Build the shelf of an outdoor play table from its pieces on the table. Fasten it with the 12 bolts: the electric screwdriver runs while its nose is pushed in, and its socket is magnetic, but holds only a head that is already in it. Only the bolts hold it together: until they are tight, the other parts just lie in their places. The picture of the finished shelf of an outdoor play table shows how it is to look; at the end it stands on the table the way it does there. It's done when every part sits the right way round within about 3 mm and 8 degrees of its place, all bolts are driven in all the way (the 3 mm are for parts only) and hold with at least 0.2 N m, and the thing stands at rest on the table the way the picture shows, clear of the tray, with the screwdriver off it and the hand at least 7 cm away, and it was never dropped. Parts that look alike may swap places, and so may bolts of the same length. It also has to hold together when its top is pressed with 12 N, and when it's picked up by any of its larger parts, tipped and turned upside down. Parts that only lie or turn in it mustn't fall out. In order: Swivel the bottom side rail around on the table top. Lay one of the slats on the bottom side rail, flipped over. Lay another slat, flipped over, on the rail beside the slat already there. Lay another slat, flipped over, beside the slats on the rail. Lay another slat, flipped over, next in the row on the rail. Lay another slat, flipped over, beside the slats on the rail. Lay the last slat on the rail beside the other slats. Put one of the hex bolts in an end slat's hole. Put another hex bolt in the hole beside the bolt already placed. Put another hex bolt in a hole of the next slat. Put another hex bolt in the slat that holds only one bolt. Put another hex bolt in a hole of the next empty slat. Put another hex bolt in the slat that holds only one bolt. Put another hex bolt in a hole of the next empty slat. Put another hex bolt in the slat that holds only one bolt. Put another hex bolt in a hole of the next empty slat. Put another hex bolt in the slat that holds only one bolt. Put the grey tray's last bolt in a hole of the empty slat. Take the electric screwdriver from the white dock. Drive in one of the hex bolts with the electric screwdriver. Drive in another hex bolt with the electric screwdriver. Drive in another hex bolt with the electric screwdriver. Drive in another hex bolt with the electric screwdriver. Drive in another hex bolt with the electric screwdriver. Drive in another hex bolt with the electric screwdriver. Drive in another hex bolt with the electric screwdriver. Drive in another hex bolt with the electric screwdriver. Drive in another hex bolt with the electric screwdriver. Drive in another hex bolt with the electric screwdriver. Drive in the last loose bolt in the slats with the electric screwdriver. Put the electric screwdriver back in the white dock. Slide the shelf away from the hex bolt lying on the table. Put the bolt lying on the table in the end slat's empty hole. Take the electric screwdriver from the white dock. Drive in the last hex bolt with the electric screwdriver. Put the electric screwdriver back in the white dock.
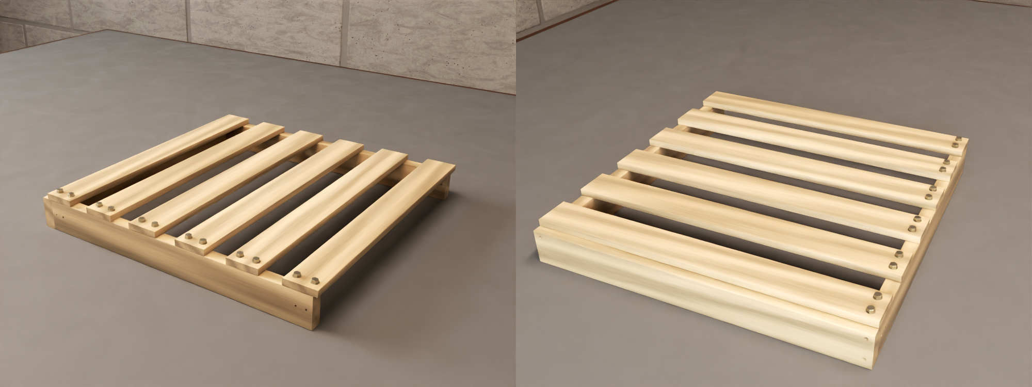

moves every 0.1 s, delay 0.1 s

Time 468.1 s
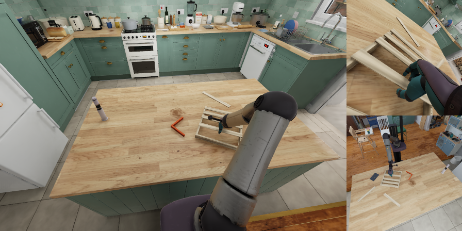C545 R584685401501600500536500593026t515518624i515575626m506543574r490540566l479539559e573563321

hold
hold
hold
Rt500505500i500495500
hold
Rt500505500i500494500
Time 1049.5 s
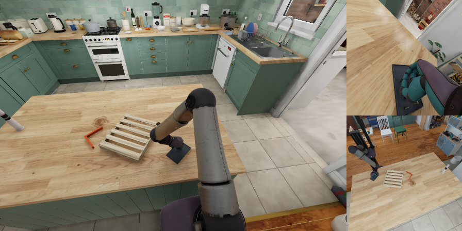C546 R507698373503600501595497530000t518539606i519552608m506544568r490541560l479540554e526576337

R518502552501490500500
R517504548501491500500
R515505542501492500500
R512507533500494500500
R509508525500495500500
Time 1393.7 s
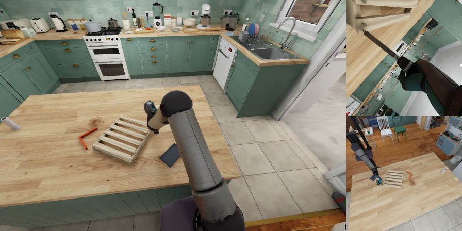C545 R468653430539509591408513538000t535564602i520538568m506537568r490533563l478531560e502569330

hold
hold
hold
hold
R500504498i501510491
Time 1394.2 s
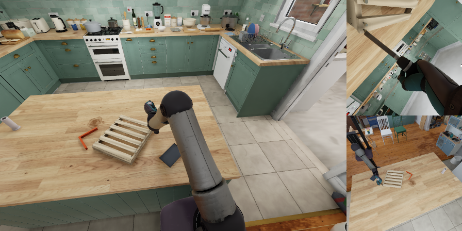C545 R468653430539510592408514538000t535564602i520538568m506537568r491533563l478531560e502569330

hold
Rm500508488
Rr500510490
Ri502510491
R501504499
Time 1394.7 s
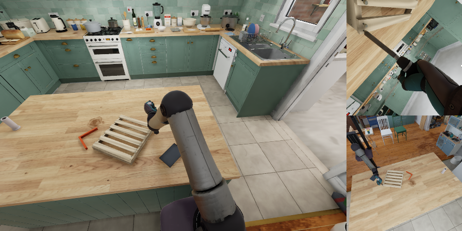C545 R468653430539510592408514537000t535564602i520538567m505537568r491533563l478531560e502569330

Rr499510490
hold
hold
R501503499
R501504499
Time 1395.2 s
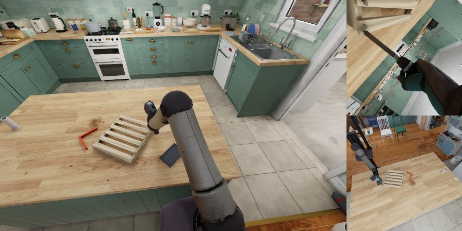C545 R468654430539510592408514537000t535564602i520538567m505537568r491533563l478531560e502569330

hold
hold
hold
hold
R501504499
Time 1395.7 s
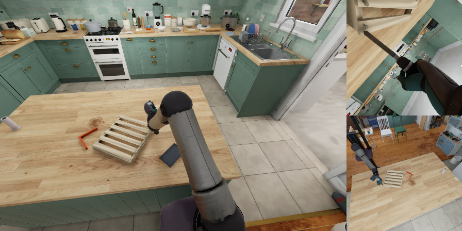C545 R468654430539511591408514537000t535564602i520538567m505537568r491533563l478531560e502570330

Ri501510492r498510490
hold
hold
hold
R502504499
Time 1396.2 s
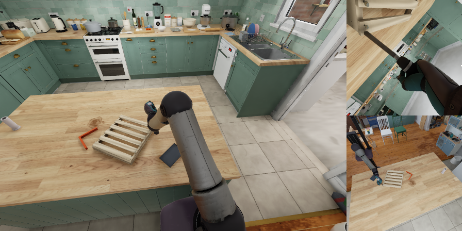C545 R468654430539511591408514537000t535564602i520538567m505537568r490533563l478531560e502570330

Rr499510490
hold
hold
hold
hold
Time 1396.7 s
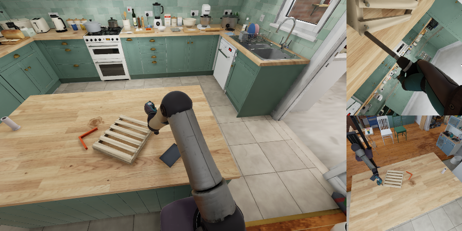C545 R468654430539511591408513537000t535564602i520538567m505537568r490533563l478531560e502570330

R501504499i500510491
hold
hold
hold
hold
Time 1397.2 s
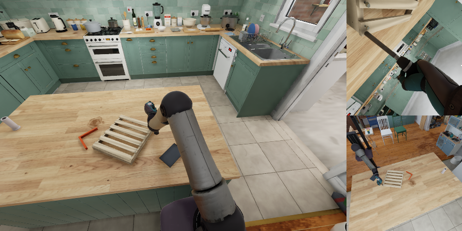C545 R468655430539511591408513537000t535564602i519538567m505537568r490533563l478531560e502570330

Ri501510491l501508487
Rr500510490
hold
hold
Rl499510487
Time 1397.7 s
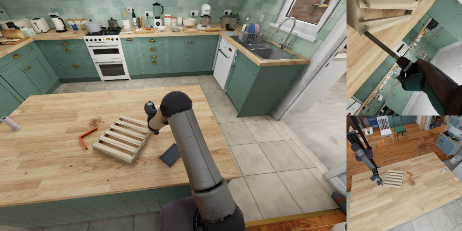C545 R468655430539511591408513537000t535564602i520538567m505537568r491533563l479531560e502570330

Ri502510492
hold
Rr499510490
R501503499
hold
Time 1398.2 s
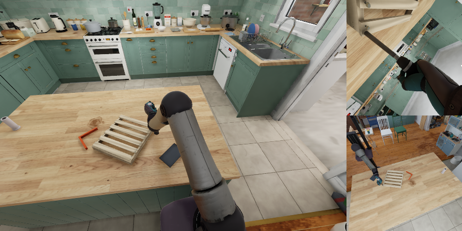C545 R468655430539511591408513537000t535564602i520538567m505537568r491533563l478531560e502570330

hold
R502503499i501509491
hold
hold
hold
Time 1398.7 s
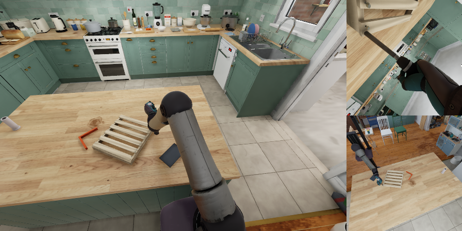C545 R468655430539511591408513537000t535564602i520538567m505537568r491533563l478532561e502570330

hold
Rr498510489e488505497
hold
R501502499
R502501499500500500500r499510490
R503501502498500502500l499510486
R505502505495500503500
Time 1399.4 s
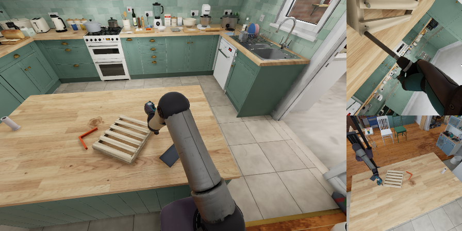C545 R468654430539512591408513537000t535564602i520538567m505537568r490533563l478532561e501569329

R507506511490500505500
R508509516486500506500
R510512520483500508500
R510513520482500508500
R510515520482500509500
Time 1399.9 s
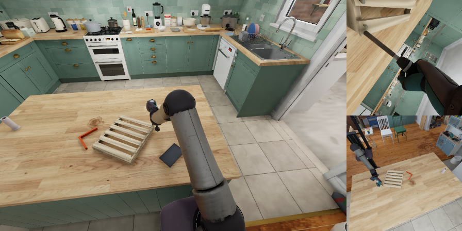C545 R471658435537529588407513535000t535564602i520538567m505537568r491533563l478531560e506569331

R509515519482500508500
R509512516485500507500i500510491
R507507511489500506500l499510487
R504499505
R502491500500500501500
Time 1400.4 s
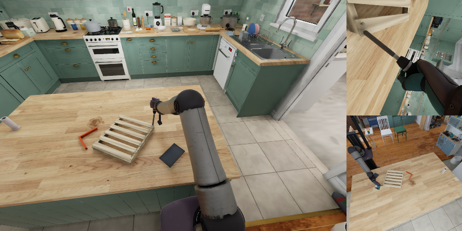C545 R475666444533554577406511532000t535564602i520538567m505537568r491533563l478531560e515574336

R498483493506500498500
R496480487510500496500
R493480480514500494500i501509491
R490480476517500493500e477486483
R489482472518501492500
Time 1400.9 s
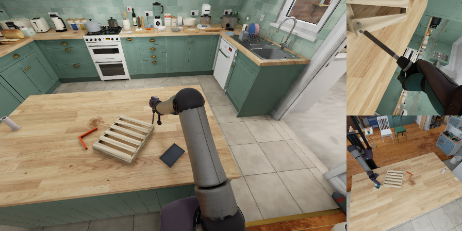C545 R474659440535543583406511533000t535564602i520538567m505537568r491533563l478531560e510568331

R489483471519501492500r500511491
R489486471518501492500e477497486
R491488474516500493500
R494491480512500495500i501509491
R496494486508500497500r499510490
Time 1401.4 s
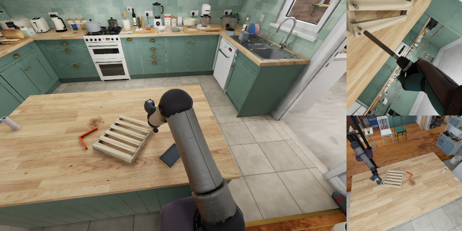C545 R468651428538515591408512537000t535564602i520538567m505537568r491533563l478531560e500565325

R498496492504501498500
hold
hold
Rr498510491
hold
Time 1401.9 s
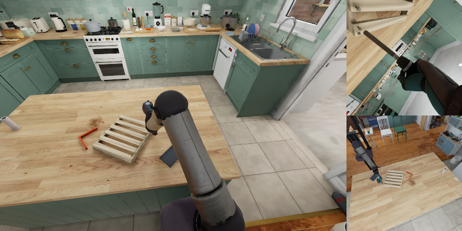C545 R467649425539509592408513538000t535564602i520538567m505537568r491533563l478531560e498565324

Ri502509491l500510487
hold
hold
hold
hold
Ri501509491
hold
hold
hold
Ri500509491l499510487
hold
hold
hold
hold
Rl499510488
hold
Rr499510490
hold
hold
hold
Ri501509491
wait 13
Ri502509491
hold
hold
Rr499511491
hold
Ri501509491
Rl499509487
hold
hold
Ri500509491
hold
Rl500510487
hold
Rr499510490
hold
hold
hold
hold
hold
hold
hold
Ri501509491
Rl499509487
hold
hold
hold
hold
hold
hold
hold
hold
hold
hold
Rm499508489
R502500499
R502501499
R502502499
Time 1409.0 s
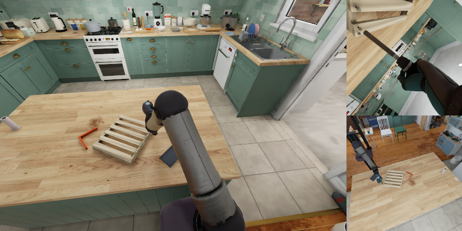C545 R467650425539509592408513538000t535564602i520538567m505537568r491533563l478531560e498566324

R502502499
R501501499499500501500m500508488l500510488
hold
hold
Rr498510491
hold
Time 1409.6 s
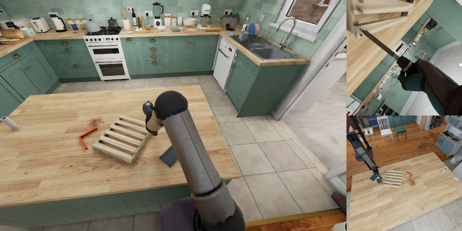C545 R467651425539510591408513538000t535564602i520538567m505537568r490533563l478531560e498566325

Ri502509491
Rm501508488l500509488
hold
hold
Ri501509491
Rr499510491
Rm500508488
Rl500508488
hold
Ri500509491
hold
hold
hold
Rr499510490
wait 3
Rl499508488
hold
Ri501509491
R502500499
R502502499
R502503499m499508488l500509488
R501503499
R501503499
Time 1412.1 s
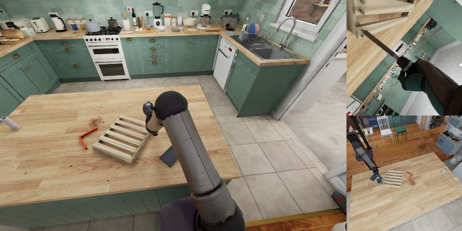C545 R467652425539510591408513538000t535564602i520538567m505537568r491533563l478531560e498567325

R501503499m500508488
R501504499
R501504500
R501504500
hold
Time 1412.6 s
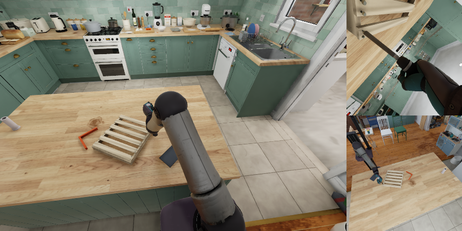C545 R467652425539510591408512538000t535564602i520538567m505537568r491533563l478531560e498567326

R502504499
R502504499
hold
Rm501508488
R501503499
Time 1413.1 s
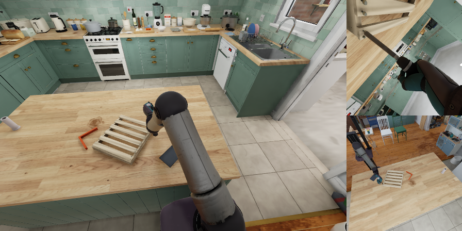C545 R467653426539511591408513537000t535564602i520538567m505537568r491533563l478531560e498567326

R501503499
hold
R501504499
hold
hold
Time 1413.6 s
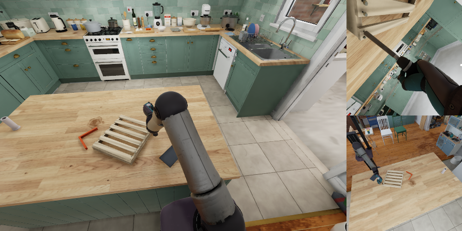C545 R467653426539511591408513538000t535564602i520538567m506537568r491533563l478531560e498568326

Ri502509491
Rr500511491
R501504499l501509488
Rm500508488
hold
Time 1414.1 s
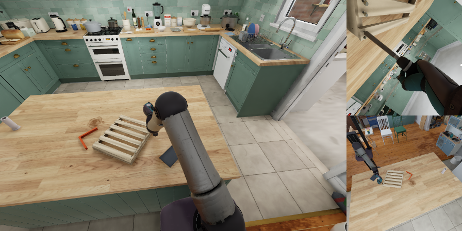C545 R467654426539511591408513537000t535564602i521538567m506537568r491533563l478531560e498568326

Ri501509491r499510491
Rl500508487
R502503498
Rr498510491
Ri500509491
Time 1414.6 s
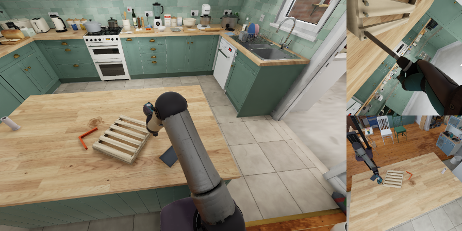C545 R467654426539512591408513537000t535564602i520538567m506537568r491533563l478531560e498568326

hold
R501504499
hold
Rl500508488
hold
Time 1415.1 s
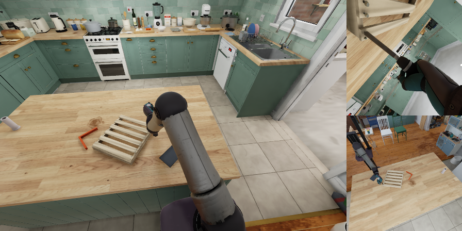C545 R467654426539512591408513537000t535564602i520538567m505537568r490533563l478531560e498568327

hold
hold
Rr499510490
hold
R501504498
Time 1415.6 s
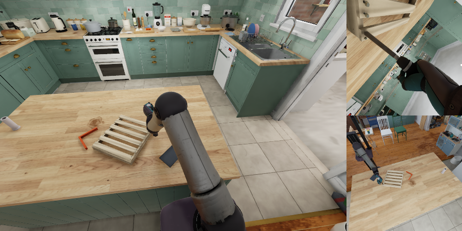C545 R467654426539512591408513537000t535564602i520538567m505537568r490533563l478531560e498568327

hold
Ri501509491
hold
hold
hold
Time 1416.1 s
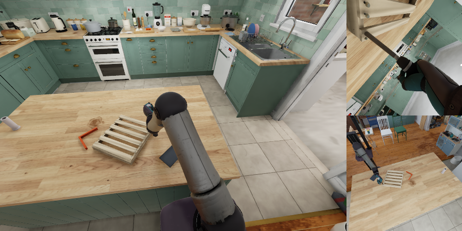C545 R467654426539511591408513537000t535564602i520538567m505537568r491533563l478531560e498568327

hold
hold
R502504499r500511491
hold
Ri502509491
